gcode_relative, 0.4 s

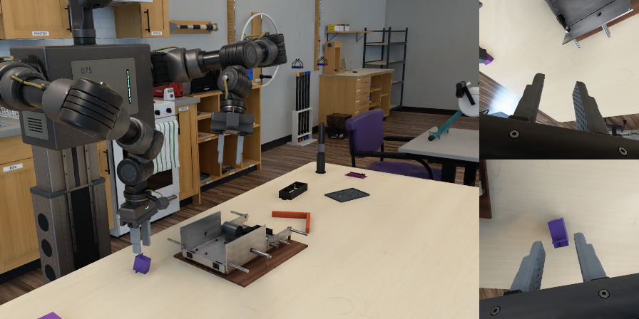R 345 -96 81, 0 0 -100, 30 -96 -1, 36. L 504 83 298, 20 -40 -89, 78 61 -10, 36. Base. Camera 1217 -821 602, -58 77 -26, 80 60 -2

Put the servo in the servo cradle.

T1 G91 G1 X0.6 Y-0.4 Z-1.3 A-0.2 B0.1 C-0.2 S36.4
T2 G91 G1 X1.4 Y-34.8 Z31.1 A-2.3 B-7.6 C-9.3 S35.6
